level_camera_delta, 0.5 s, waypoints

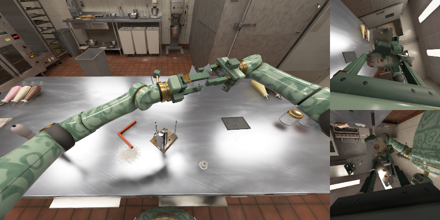R 141 198 351, -94 0 -35, 34 23 -91, 51. L 121 229 352, 94 1 35, 18 -87 -46, 99. Base. Head 0 46. Camera 578, 0 72 69, 100 0 0

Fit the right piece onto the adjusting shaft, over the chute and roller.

R534500513500500500500 L500500500500500500490 E500500
